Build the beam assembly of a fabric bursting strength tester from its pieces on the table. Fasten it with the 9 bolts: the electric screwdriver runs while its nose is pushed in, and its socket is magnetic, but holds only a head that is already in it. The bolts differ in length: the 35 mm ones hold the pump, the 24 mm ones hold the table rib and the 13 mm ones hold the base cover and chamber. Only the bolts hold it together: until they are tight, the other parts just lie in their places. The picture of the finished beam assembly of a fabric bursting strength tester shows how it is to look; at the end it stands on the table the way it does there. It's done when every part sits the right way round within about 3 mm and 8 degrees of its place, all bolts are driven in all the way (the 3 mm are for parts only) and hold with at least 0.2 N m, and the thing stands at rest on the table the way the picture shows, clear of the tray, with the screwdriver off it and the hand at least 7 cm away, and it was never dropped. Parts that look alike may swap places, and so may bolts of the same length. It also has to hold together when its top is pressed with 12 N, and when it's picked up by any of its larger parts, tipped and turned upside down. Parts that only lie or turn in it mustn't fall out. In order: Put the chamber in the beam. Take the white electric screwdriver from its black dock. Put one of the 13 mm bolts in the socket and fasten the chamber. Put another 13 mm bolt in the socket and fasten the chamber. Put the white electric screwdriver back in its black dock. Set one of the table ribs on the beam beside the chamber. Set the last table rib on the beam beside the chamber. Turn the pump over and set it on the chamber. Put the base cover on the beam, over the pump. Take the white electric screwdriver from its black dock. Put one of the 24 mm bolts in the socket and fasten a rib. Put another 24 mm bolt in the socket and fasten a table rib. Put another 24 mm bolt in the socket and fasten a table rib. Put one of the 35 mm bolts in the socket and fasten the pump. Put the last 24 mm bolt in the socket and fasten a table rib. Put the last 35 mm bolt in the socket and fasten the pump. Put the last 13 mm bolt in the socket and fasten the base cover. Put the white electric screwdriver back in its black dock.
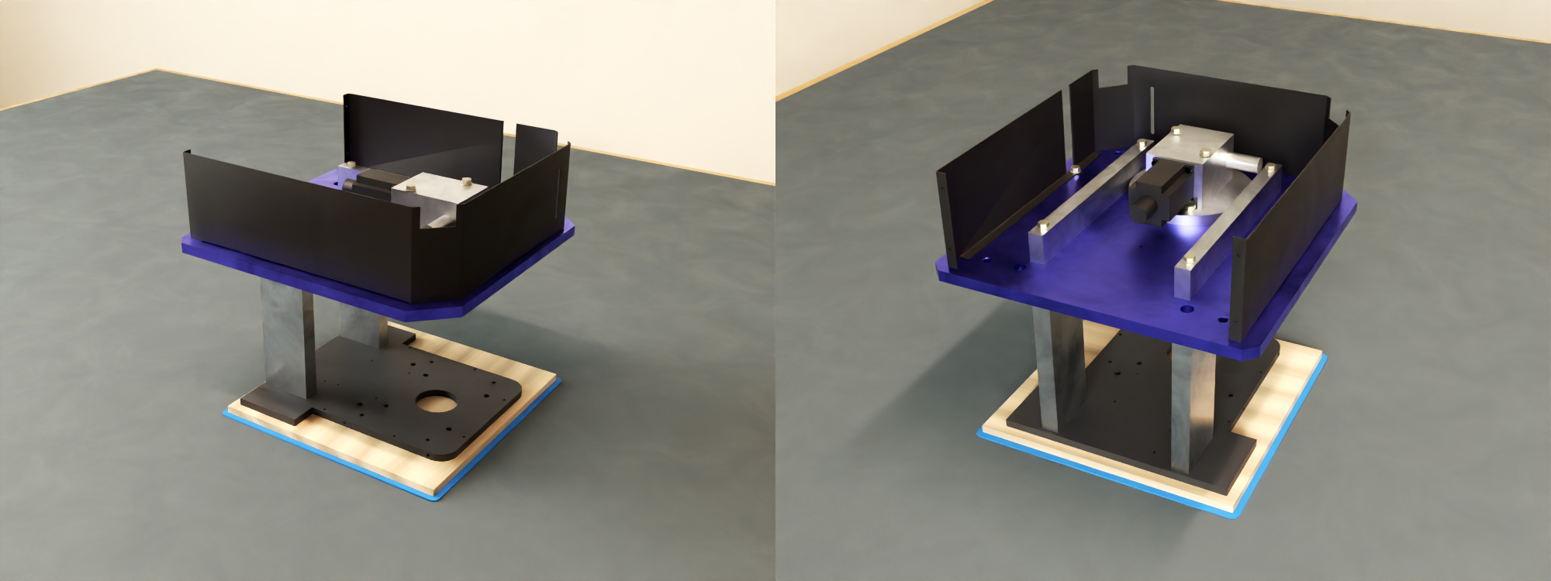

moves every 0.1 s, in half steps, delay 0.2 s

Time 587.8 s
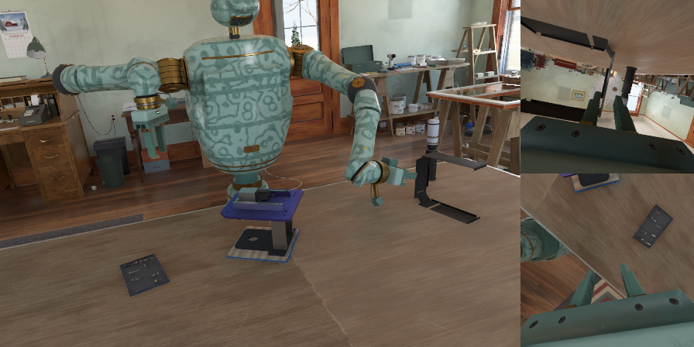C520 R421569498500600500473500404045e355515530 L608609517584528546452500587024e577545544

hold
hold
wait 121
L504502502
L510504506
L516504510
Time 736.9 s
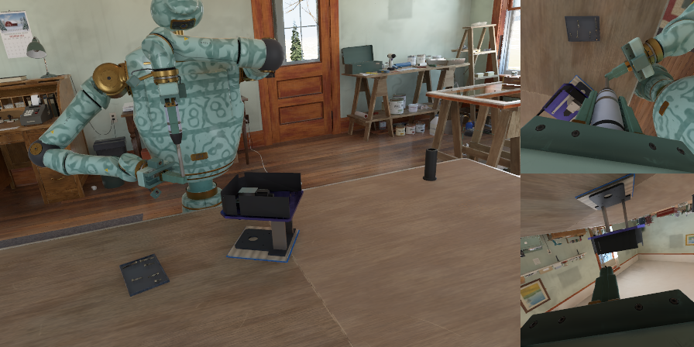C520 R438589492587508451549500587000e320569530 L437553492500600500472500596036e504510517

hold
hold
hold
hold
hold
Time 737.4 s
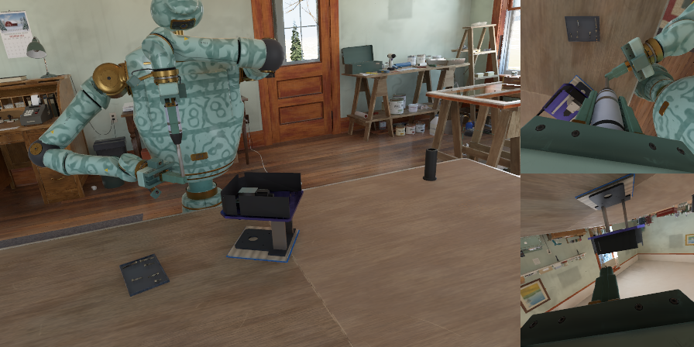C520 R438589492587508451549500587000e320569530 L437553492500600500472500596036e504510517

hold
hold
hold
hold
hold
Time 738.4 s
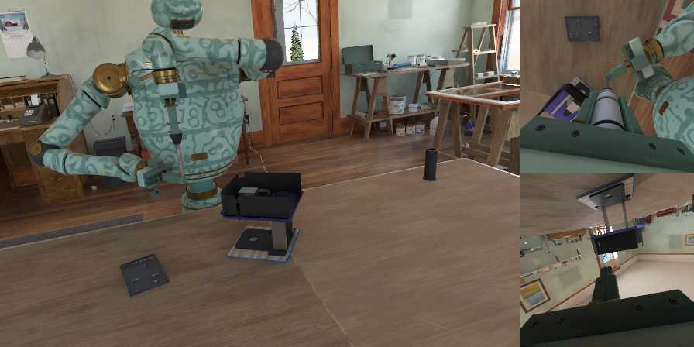C520 R438589492587508451549500587000e320568530 L437553492499600500472500596036e504510517

hold
hold
hold
hold
hold
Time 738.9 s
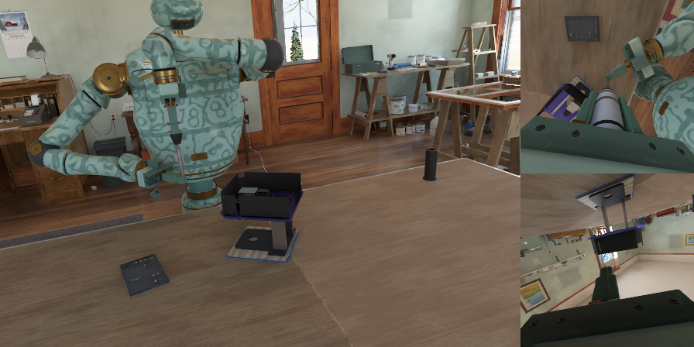C520 R438589492587508451549500587000e320569530 L437553492500600500472500596036e504510517

hold
hold
hold
hold
R500498500500500500518
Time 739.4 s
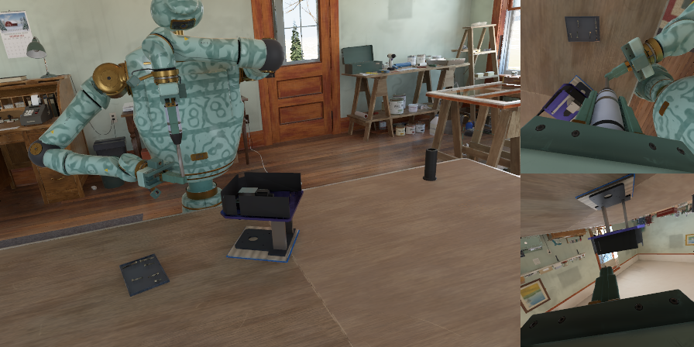C520 R438589492587508451549500587000e320569530 L437553492500600500472500596036e504510517

hold
hold
hold
hold
hold
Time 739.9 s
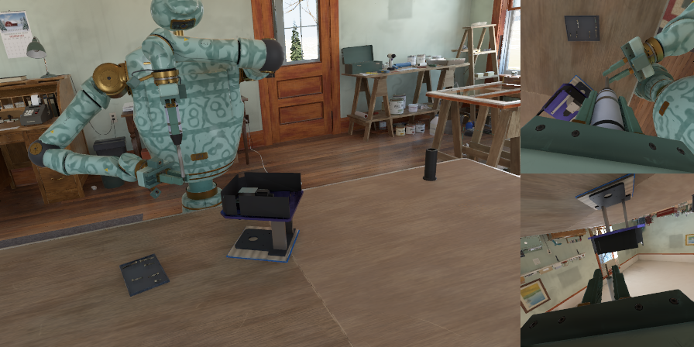C520 R438589492587508451549500587018e320568530 L437554492500600500472500596036e504510517

R500500502
hold
hold
hold
hold
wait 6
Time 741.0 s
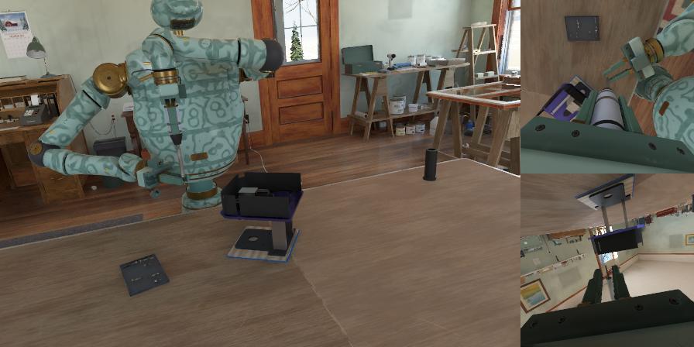C520 R438589492587508451549500587018e320568530 L437554492500600500472500596036e504510517

hold
hold
hold
hold
hold
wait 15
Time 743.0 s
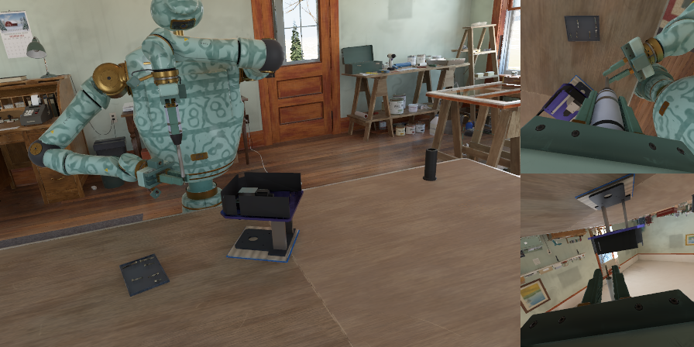C520 R438589492587508451549500587018e320568530 L437554492500600500472500596036e504510517

hold
hold
hold
hold
hold
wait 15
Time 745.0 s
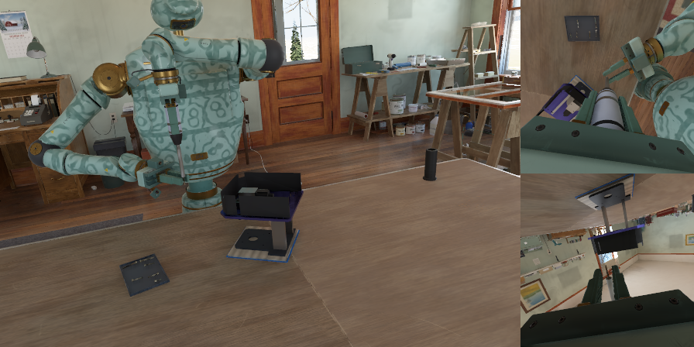C520 R438589492587508451549500587018e320568530 L437554492500600500472500596036e504510517

hold
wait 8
R496498504 L500494500
R490496506 L500488500
R480494508504502500500 L502476500
R472492508512502502500 L508466496
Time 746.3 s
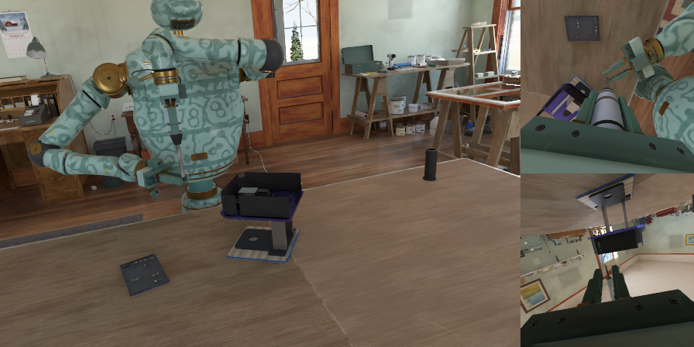C520 R438589492587508451549500587018e319568531 L437553492500600500472500596036e504510517

R468494500524504502500 L520460490
R468494486536506504500 L530458482
R470498470548508506500 L542460474
R472506456556512506503 L550466468
R476516446560518508500 L554476468
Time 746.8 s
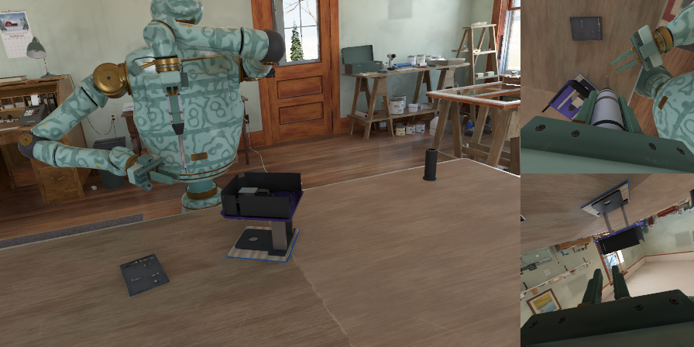C520 R430587491584522451553482583018e313556527 L442544489500600500472500596036e507503519

R480522442560522508497 L558484468
R482526446560524510500 L560490468
R482530448558526510500 L560496468e526516506
R482530450556530512500 L558500466
R482532452554532512500 L556508468
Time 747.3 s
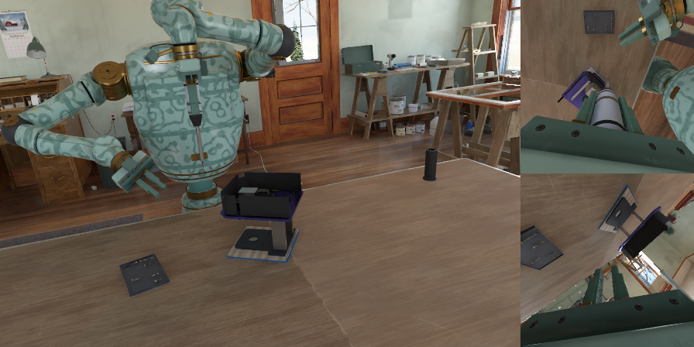C520 R424592476573553457568447550016e316544515 L457540480499600500472500596036e515504521

R482534452552536514500 L552520470
R482532450550538516503 L546526472498500498500
R484534450546540516500 L534530482
R484536452544544518497 L522532490
R482538454542546520500 L512532494
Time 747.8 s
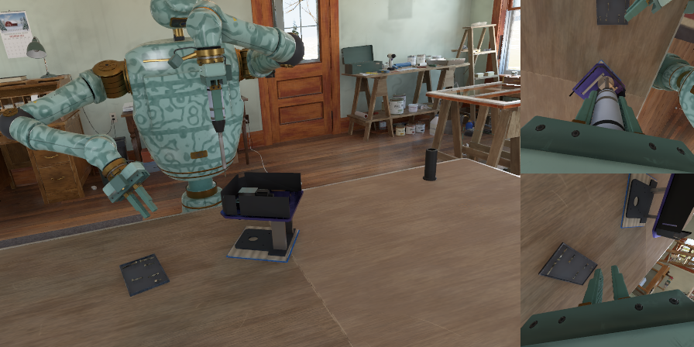C520 R419601462552579469583444497019e326540503 L471545471500600500472500596036e520511522

R482540456538548520500 L504530498
R482542458534550522500 L500524502
R482544460532550524500 L500516502
R484546464528548526500 L500512502
R486548470524548528500 L500506502
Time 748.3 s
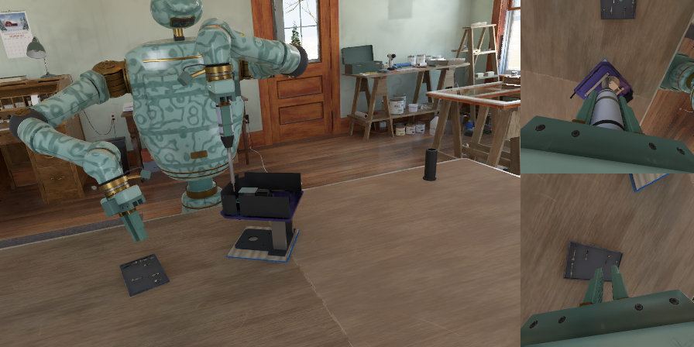C520 R414613449525596485576471442015e343541493 L474554470500600499472501596036e522517522

R490544480518542524500 L500502502
R492540488514532518500 L500500502
R494534496508520512500
R496528500502510508500 L498498502
R498518500
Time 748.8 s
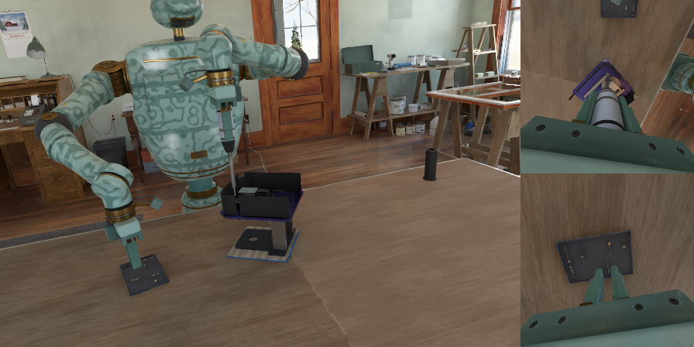C520 R411626442502600500552499414015e361545489 L474556470500600499472501596036e522518522

R500508500
R500502500 L500496502
R500500502500500500500
hold
hold
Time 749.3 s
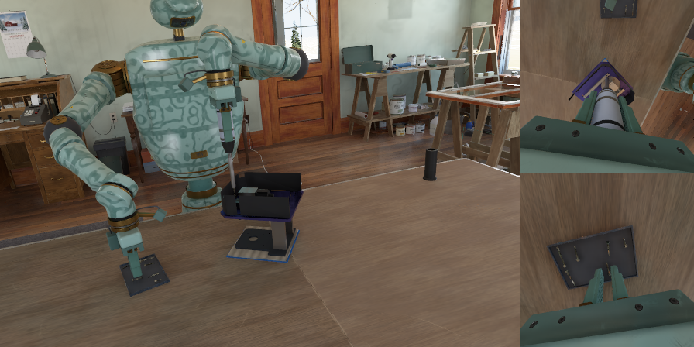C520 R411629442499600500549501413015e363546489 L474556470500600499472501596036e522518522

hold
hold
hold
hold
hold
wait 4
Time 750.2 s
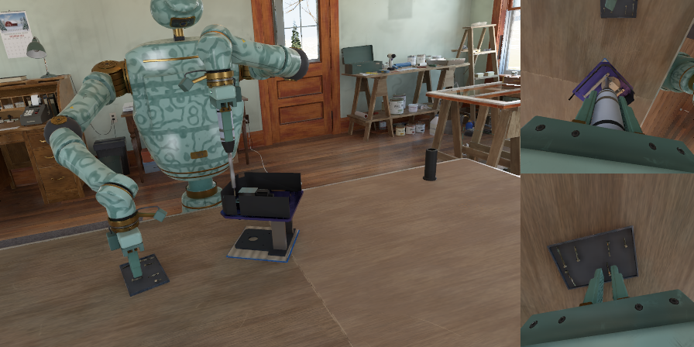C520 R411629442499600500549501413015e363546489 L474556470500600499472501596036e522518522

hold
hold
hold
hold
hold
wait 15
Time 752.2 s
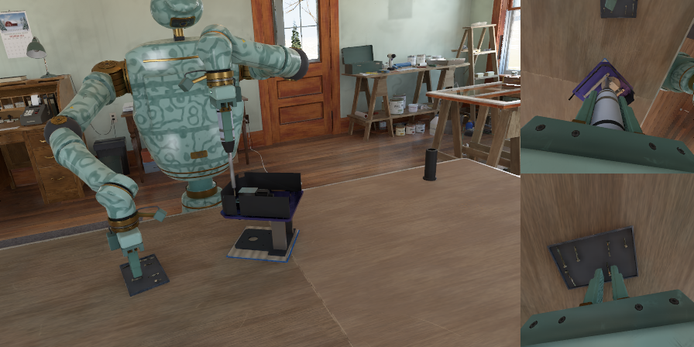C520 R411629442499600500549501413015e363546489 L474556470500600499472501596036e522518522

hold
hold
hold
hold
hold
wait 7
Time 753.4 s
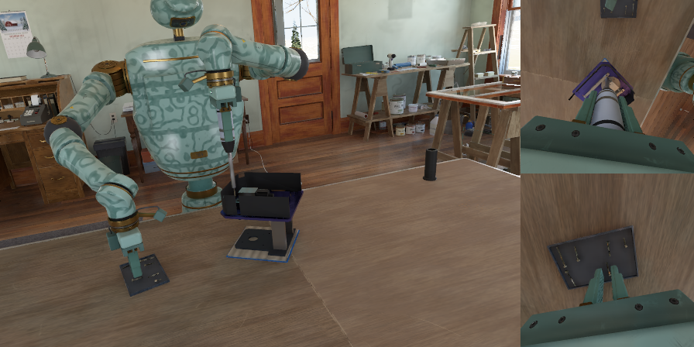C520 R411629442499600500549501413015e363546489 L474556470500600499472501596036e522518522

hold
hold
hold
hold
hold
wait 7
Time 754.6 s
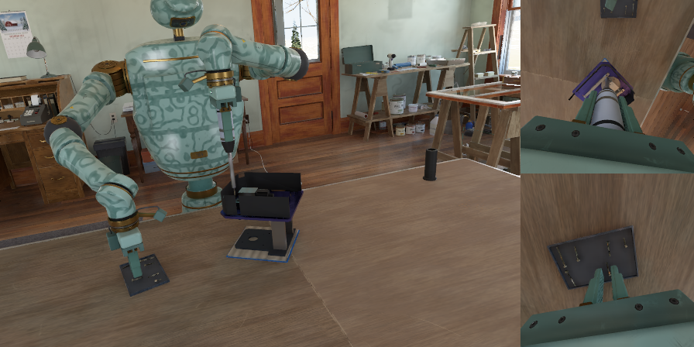C520 R411629442499600500549501413015e363546489 L474556470500600499472501596036e522518522

hold
hold
hold
hold
hold
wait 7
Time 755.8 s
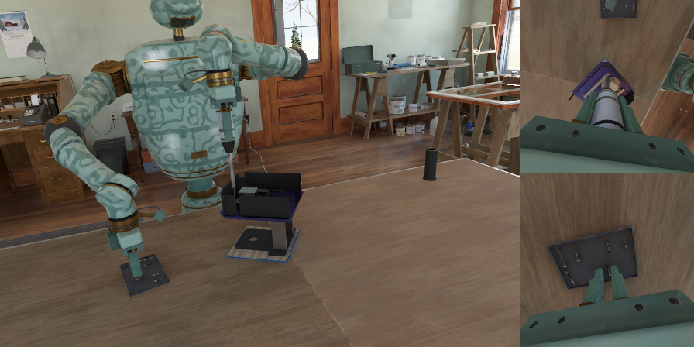C520 R411629442499600500549501413015e363546489 L474556470500600499472501596036e522518522

hold
hold
hold
hold
hold
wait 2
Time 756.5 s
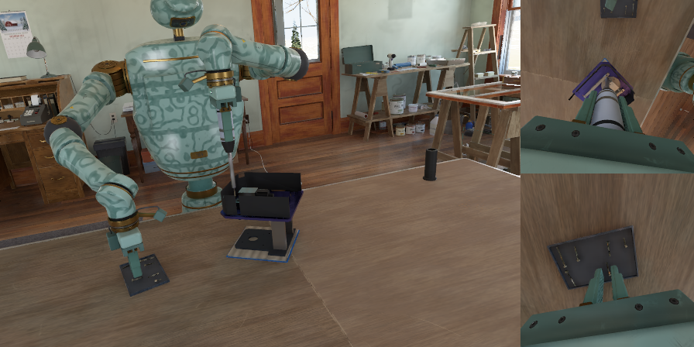C520 R411629442499600500549501413015e363546489 L474556470500600499472501596036e522518522

hold
hold
hold
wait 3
L500502502
L500506502
